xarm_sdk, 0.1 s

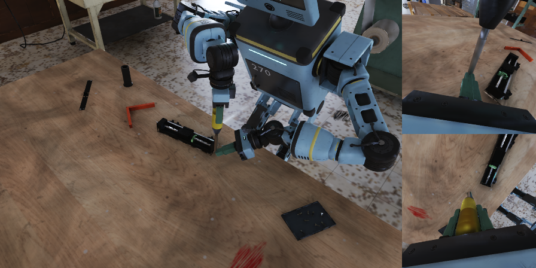R 516 62 264, 0 0 -100, -72 -70 0, 35. L 509 68 92, 64 -63 -44, -70 -71 0, 0. Base. Camera 1092 535 879, -53 -50 -68, -70 72 1
right.set_servo_cartesian([516.3, 61.5, 264.1, 180.0, 0.0, -45.8])
right.set_gripper_position(272)
left.set_servo_cartesian([509.5, 68.0, 92.1, -179.7, -63.8, -45.0])
left.set_gripper_position(0)
base.move(0.0, 0.0, 0.0)

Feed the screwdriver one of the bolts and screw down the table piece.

right.set_servo_cartesian([516.4, 61.3, 265.5, 179.9, 0.0, -45.8])
right.set_gripper_position(194)
left.set_servo_cartesian([509.0, 67.8, 92.2, -179.7, -63.8, -45.0])
